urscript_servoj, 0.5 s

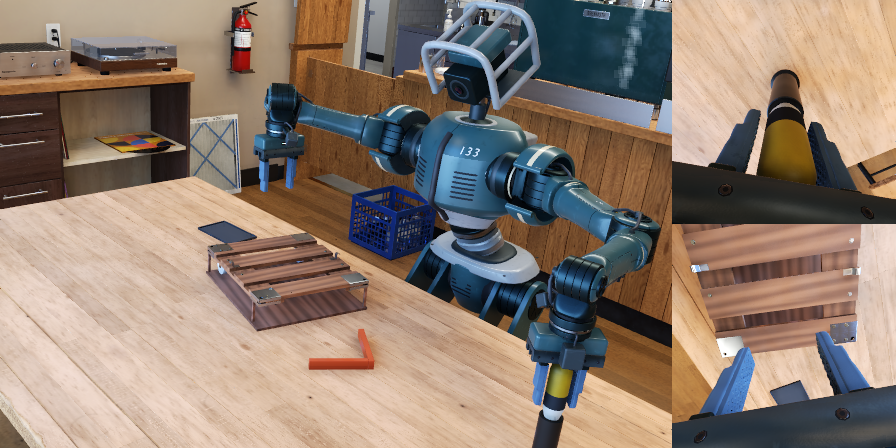R joints 103 57 -81 107 -77 106 -30, 420 -258 252, 1 0 -100, 99 -13 1, 59. L joints 92 65 -88 57 -92 93 38, 497 564 148, 1 1 -100, -71 70 0, 45. Torso joints 314. Base. Camera 1475 1026 803, -65 -67 -36, -73 68 8
servoj([1.7923, 0.9890, -1.4221, 1.8742, -1.3447, 1.8452, -0.5173]) # right
rq_move(117) # right
servoj([1.6108, 1.1307, -1.5347, 0.9915, -1.6044, 1.6275, 0.6589]) # left
rq_move(152) # left
set_torso([0.314])
set_base([0.000, 0.000, 0.0000])

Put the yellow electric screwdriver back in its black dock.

servoj([1.6103, 1.1291, -1.5349, 0.9877, -1.6025, 1.6306, 0.6571]) # left
rq_move(92) # left
